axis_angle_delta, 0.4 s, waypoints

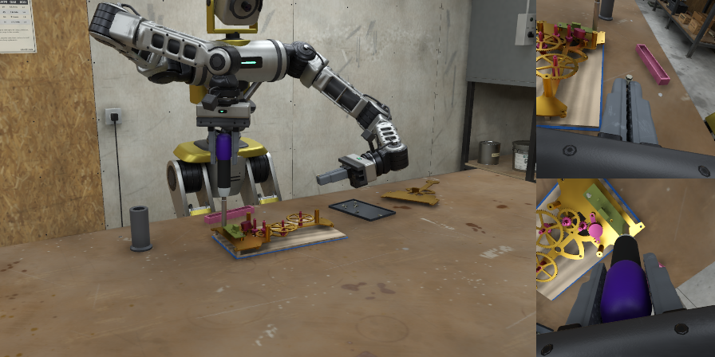R 482 -229 185, -1 -2 -100, -50 -87 2, 35. L 456 46 96, -17 -96 -21, -98 17 0, 2. Base. Camera 1568 -702 450, -85 46 -25, 47 88 -1

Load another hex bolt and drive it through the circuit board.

right position: 0.0 -0.2 -0.5; rotation: 0.99 0.12 -0.03 1.4; gripper: 2.5
left position: 0.0 -0.1 0.0; rotation: 0.86 0.51 0.00 0.1; gripper: 0.4
base: 0.0 0.0 0.0
